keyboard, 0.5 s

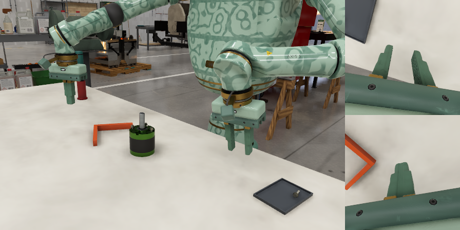R -334 265 888, 0 100 0, -96 0 26, 0. L 171 286 604, 18 98 11, -78 7 62, 34. Base. Camera 367, 1 33 94, 100 -3 0

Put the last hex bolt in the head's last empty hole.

L> d87 f11 s66 i13 q2 l12
